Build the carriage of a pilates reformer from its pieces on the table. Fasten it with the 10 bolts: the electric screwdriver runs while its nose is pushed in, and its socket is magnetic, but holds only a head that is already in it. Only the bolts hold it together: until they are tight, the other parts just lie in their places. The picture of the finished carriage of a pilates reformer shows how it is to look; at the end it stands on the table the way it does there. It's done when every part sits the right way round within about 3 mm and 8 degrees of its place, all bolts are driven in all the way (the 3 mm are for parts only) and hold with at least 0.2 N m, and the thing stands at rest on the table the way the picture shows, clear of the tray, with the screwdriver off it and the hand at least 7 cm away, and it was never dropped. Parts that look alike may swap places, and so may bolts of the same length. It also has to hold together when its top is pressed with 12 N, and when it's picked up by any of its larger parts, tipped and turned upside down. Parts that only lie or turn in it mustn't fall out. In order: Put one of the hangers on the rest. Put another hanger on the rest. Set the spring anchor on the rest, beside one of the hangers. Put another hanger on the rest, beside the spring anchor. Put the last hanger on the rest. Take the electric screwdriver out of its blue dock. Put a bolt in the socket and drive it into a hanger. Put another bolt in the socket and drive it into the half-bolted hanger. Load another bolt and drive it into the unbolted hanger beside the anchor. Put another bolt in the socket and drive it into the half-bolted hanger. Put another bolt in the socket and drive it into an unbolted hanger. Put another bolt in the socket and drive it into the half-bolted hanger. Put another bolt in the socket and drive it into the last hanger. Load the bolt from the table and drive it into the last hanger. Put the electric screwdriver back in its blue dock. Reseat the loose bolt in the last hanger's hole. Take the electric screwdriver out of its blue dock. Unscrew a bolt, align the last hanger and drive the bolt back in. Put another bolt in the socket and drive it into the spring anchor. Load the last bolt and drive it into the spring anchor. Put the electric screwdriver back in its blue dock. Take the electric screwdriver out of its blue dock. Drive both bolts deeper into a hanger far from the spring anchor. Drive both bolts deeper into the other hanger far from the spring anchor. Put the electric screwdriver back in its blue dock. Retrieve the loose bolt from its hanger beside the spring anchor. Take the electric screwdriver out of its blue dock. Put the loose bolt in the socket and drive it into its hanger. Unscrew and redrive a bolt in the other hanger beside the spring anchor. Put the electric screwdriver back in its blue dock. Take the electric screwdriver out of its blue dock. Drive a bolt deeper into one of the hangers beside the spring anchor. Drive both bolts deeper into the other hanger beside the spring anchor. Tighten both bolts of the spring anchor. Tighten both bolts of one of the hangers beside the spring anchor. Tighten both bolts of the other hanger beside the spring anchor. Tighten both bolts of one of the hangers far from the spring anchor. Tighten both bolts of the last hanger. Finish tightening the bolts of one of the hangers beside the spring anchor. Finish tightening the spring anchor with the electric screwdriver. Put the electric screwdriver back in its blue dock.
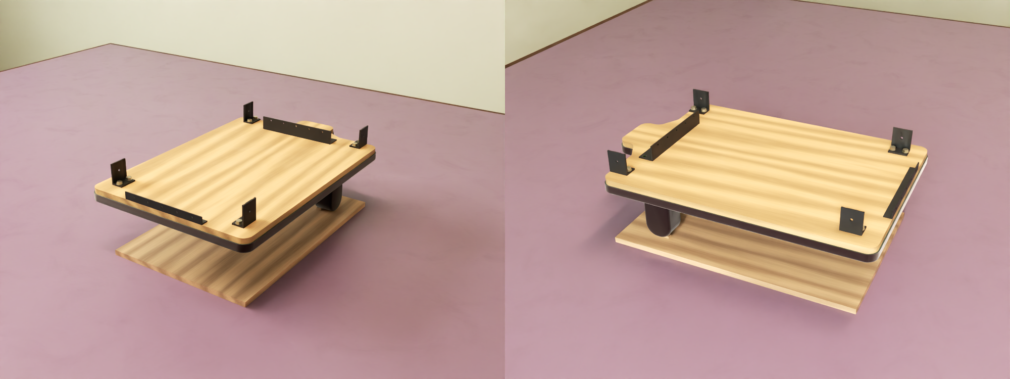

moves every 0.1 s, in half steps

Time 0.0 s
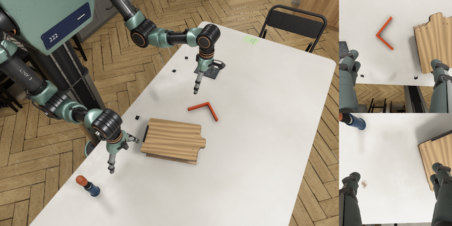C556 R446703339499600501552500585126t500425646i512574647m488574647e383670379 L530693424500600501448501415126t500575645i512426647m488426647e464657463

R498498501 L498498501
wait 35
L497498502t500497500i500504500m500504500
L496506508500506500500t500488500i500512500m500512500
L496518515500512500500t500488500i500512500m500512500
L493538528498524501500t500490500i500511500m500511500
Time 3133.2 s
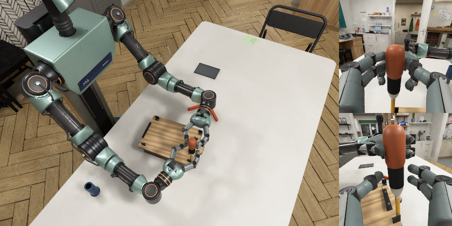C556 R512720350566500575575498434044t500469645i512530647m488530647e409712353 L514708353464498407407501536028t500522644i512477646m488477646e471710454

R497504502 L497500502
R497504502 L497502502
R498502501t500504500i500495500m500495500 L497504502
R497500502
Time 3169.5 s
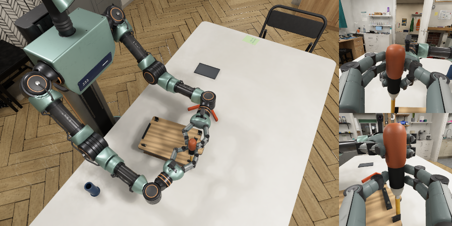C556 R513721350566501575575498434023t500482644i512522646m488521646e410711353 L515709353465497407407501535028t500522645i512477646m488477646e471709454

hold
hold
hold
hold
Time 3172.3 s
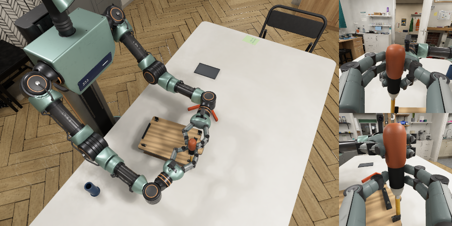C556 R513721350566501575575498434023t500481644i512522646m488521646e410711353 L515709353464497407407501536028t500522645i512477646m488477646e471709454

hold
hold
hold
hold
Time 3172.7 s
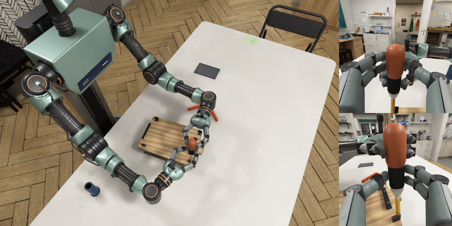C556 R513721350566501575575498434023t500481644i512522646m488521646e410711353 L515709353464497407407501536028t500522645i512477646m488477646e471709454

hold
hold
hold
hold
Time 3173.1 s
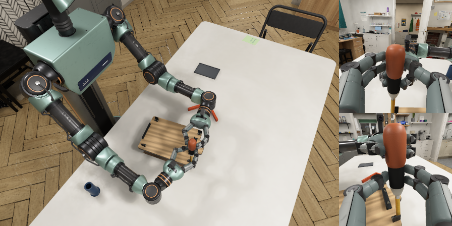C556 R513721350566501575575498434023t500481644i512522646m488521646e410711353 L515709353464497407407501536028t500522645i512477646m488477646e471709454

hold
hold
hold
hold
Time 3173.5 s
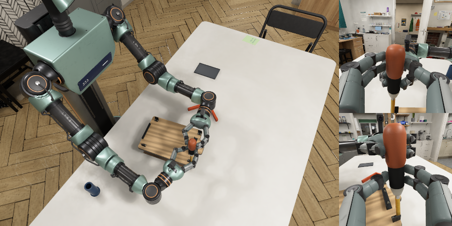C556 R513721350566501575575498434023t500482644i512522646m488521646e410711353 L515709353464497407407501536028t500522645i512477646m488477646e471709454

hold
hold
hold
hold
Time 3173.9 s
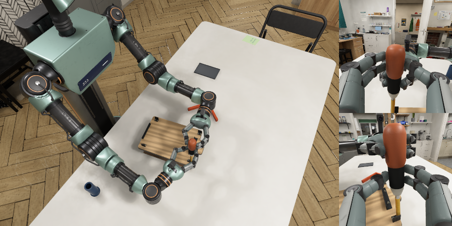C556 R513721350566501575575498434023t500481644i512522646m488521646e410711353 L515709353464497407407501536028t500522645i512477646m488477646e471709454

hold
hold
hold
hold
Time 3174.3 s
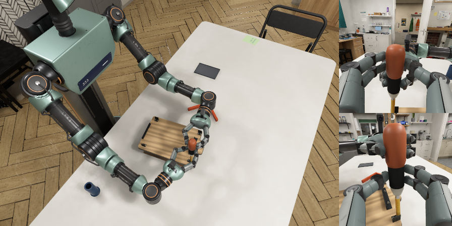C556 R513721350566501575575498434023t500481644i512522646m488521646e410711353 L515709353464497407407501536028t500522645i512477646m488477646e471709454

hold
hold
hold
R498502501 L500504503
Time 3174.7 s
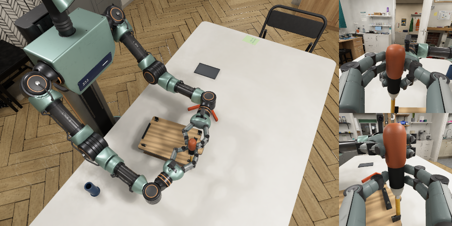C556 R513721350566501575575498434023t500482644i512522646m488521646e410711353 L515709353464497407407501536028t500522645i512477646m488477646e471709454

R498506501 L500508503
R497510502 L500510503
R497510502 L497512502
R497510502 L497510502
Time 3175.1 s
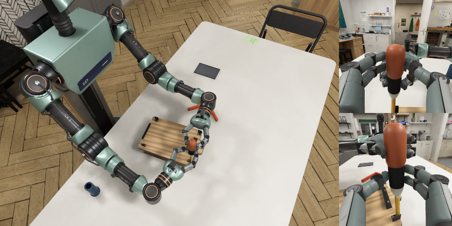C556 R512722350566501575575497434023t500481644i512522646m488521646e410711353 L515710353464497407407501536028t500522645i512477646m488478645e471709454

Lm500524491
L500506503
Rm500473488
hold
